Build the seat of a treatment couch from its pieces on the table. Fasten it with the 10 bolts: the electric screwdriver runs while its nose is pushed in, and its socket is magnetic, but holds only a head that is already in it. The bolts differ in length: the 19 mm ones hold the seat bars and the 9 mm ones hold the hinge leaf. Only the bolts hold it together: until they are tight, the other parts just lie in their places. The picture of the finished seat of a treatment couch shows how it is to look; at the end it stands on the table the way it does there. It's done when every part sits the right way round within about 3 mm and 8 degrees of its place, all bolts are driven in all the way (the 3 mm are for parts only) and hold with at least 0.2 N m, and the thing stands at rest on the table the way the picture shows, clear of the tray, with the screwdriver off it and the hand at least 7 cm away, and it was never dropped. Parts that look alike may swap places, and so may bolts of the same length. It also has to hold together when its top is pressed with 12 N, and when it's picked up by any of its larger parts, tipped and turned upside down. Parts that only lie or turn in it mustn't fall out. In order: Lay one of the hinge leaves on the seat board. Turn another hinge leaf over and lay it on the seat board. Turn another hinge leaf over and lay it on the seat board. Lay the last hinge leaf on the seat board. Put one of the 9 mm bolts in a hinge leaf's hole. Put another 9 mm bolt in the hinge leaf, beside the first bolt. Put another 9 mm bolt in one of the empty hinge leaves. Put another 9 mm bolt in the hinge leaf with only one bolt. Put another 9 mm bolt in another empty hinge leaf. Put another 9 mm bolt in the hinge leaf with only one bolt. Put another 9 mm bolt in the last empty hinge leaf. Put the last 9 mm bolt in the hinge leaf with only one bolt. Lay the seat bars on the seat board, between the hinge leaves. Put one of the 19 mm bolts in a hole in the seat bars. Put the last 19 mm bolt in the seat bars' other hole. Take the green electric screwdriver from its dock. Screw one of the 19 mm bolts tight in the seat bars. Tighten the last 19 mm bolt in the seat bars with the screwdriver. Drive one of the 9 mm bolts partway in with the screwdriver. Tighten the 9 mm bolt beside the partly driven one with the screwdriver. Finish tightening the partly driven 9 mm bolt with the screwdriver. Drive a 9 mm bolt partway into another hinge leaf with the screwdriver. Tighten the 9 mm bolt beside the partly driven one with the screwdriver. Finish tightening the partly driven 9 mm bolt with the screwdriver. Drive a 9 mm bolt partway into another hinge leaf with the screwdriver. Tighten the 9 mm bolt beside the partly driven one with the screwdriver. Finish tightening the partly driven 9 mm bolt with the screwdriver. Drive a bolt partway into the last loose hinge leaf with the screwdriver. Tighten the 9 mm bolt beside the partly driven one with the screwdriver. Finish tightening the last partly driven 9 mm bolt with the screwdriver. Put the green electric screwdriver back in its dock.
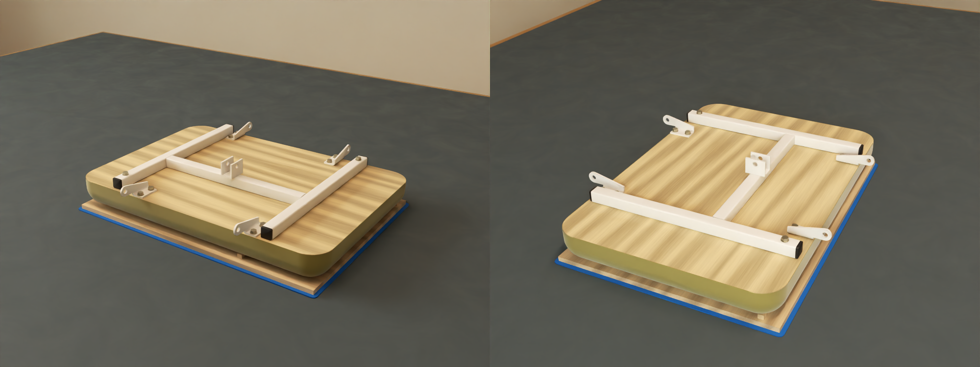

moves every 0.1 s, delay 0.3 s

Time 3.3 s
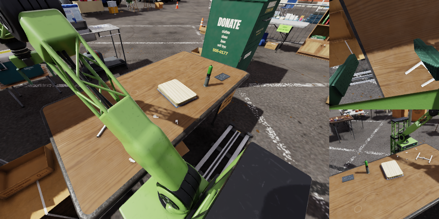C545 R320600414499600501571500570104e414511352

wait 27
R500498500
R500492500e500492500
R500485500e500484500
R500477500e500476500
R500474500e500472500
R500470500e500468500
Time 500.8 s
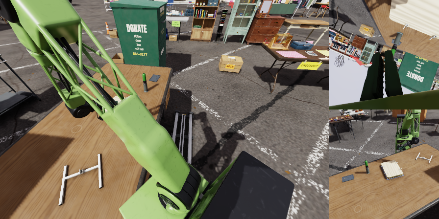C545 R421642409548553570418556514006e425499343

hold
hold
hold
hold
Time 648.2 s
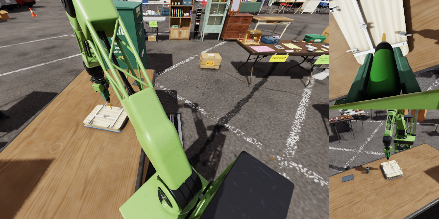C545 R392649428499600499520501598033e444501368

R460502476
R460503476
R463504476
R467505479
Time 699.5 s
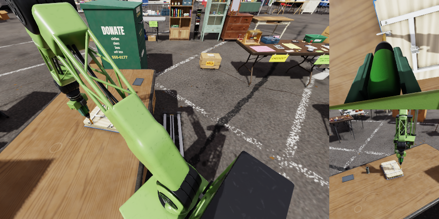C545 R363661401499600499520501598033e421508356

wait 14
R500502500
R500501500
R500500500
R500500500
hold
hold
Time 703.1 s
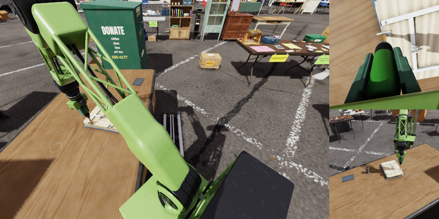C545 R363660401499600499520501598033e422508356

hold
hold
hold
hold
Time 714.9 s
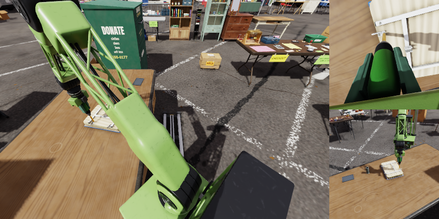C545 R364657405499600499520501598033e424507358

R544495491
R546498490
R544502491
R539506492
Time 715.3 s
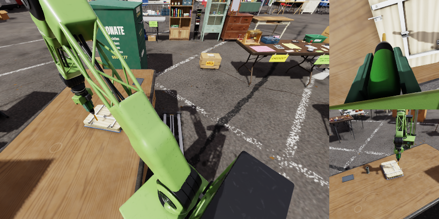C545 R379652402498600499520501598033e435498354

R527507494
R514506497
R505503499
hold
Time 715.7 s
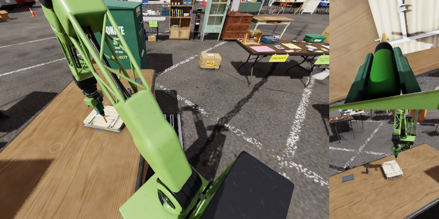C545 R395654398498600499520501598033e442494354

hold
hold
hold
hold
hold
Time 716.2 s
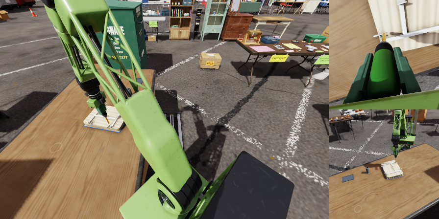C545 R396655398499600499520501598033e442495354

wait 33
R501500500
R503501500
R504503500
R505505500
R505507500
R504507500
R502505500
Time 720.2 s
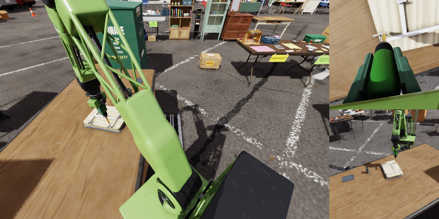C545 R397656398499600499520501598033e442495355

R500503500
hold
R500500500
R500501500
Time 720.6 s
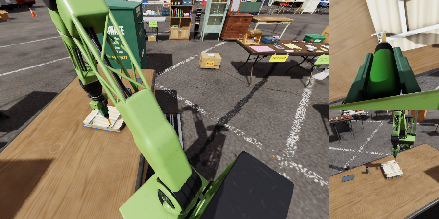C545 R399659398499600499520501598033e442496357

hold
hold
R500500499
hold
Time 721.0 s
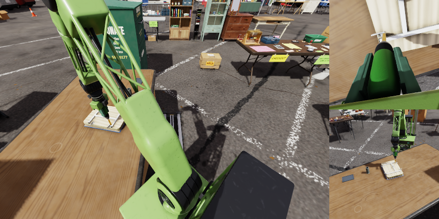C545 R399659398499600499520501598033e441497357

R500500499
hold
hold
R500500500
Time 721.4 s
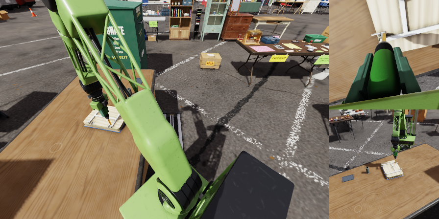C545 R399660398499600499520501598033e441497357

hold
hold
hold
hold
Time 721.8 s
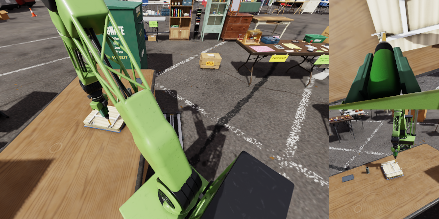C545 R399660398499600499520501598033e441497357

hold
hold
hold
hold
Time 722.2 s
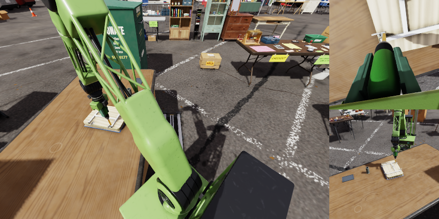C545 R399660398499600499520501598033e441496357

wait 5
R500501500
R500502500
R500503500
R500503500
R500503500
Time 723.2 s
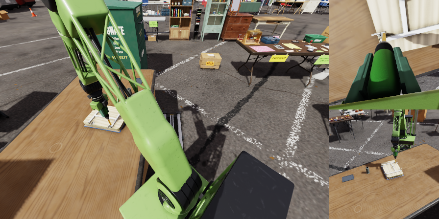C545 R399660398499600499520501598033e441497357

R500504500
hold
hold
hold
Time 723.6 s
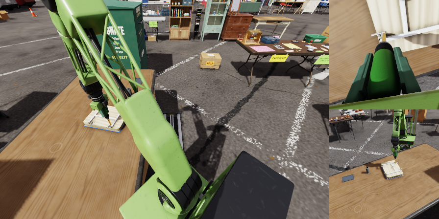C545 R399660398498600499520501598033e441497357

hold
hold
hold
hold
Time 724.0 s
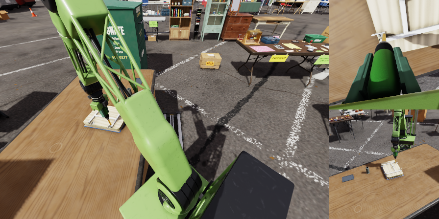C545 R399660398499600499520501598033e440497357

R500503500
hold
hold
hold
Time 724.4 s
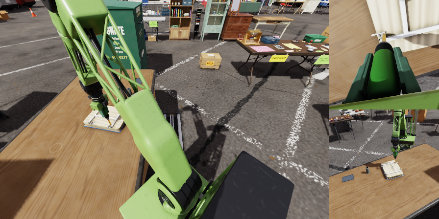C545 R399660398499600499520501598033e440497358

hold
hold
hold
hold
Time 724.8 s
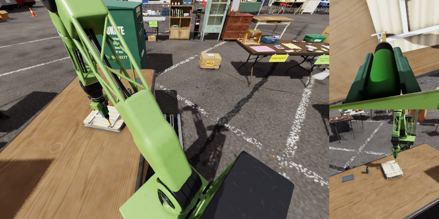C545 R399661398499600499520501598033e440497358

hold
hold
hold
hold
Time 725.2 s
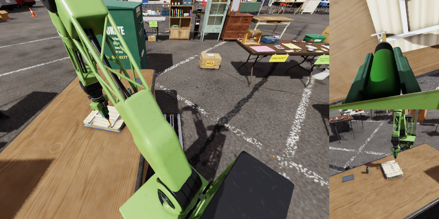C545 R399661398499600499520501598033e440497358

hold
hold
R500501500
hold
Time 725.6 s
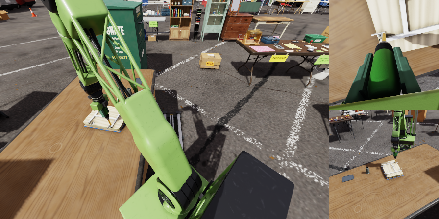C545 R399661398499600499520501598033e440497358

R500499500
hold
hold
hold
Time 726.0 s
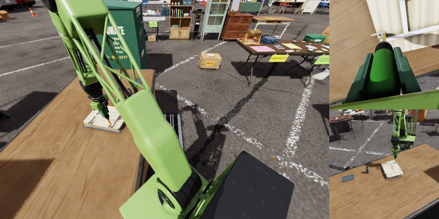C545 R399660398498600499520501598033e441497357

hold
hold
hold
hold
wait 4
